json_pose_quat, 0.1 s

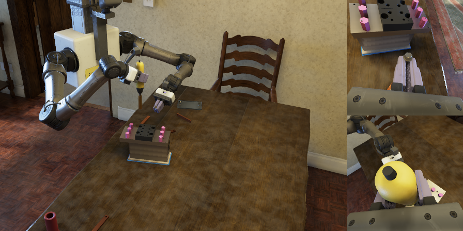R 526 -129 405, 16 87 -47, 98 -18 0, 35. L 494 11 173, 13 -86 -50, -98 -19 6, 5. Base. Camera 1512 -1136 1046, -54 67 -51, 77 64 4
{"right": {"position": [0.526, -0.129, 0.405], "rotation": [0.329, -0.657, -0.551, -0.394], "gripper": 0.035}, "left": {"position": [0.494, 0.011, 0.173], "rotation": [0.340, 0.677, -0.539, 0.367], "gripper": 0.005}, "base": [0.000, 0.000, 0.000]}

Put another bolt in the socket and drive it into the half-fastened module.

{"right": {"position": [0.526, -0.130, 0.406], "gripper": 0.020}, "left": {"position": [0.503, -0.025, 0.185], "rotation": [0.369, 0.645, -0.537, 0.400], "gripper": 0.000}}
